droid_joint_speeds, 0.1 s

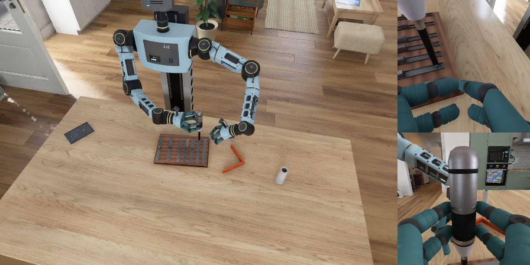R joints 30 -9 -50 71 100 -40 10, 418 282 177, -1 100 0, 100 1 0, 26, tips 18 -21 131, 19 21 130, -19 21 130, -19 -21 130. L joints 55 77 -86 77 144 -79 -30, 377 348 55, -13 -81 -57, -99 16 0, 0, tips 1 -1 132, 19 -13 105, -19 -13 106, -19 13 106. Torso joints 661. Base. Camera 1275 487 1166, -62 -15 -77, -23 97 -1

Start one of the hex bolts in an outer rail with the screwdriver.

[-0.02, -0.01, 0.02, -0.05, 0.02, -0.02, -0.06, 0.90, 0.000, 0.000, 0.000, 0.000, 0.000, 0.000, 0.000, 0.000, 0.000, 0.000, 0.000, 0.000, 0.00, 0.00, 0.00, 0.00, 0.00, 0.00, 0.00, 1.00, 0.000, 0.000, 0.000, 0.000, 0.000, 0.000, 0.000, 0.000, 0.000, 0.000, 0.000, 0.000, 0.000, 0.000, 0.000, 0.00]
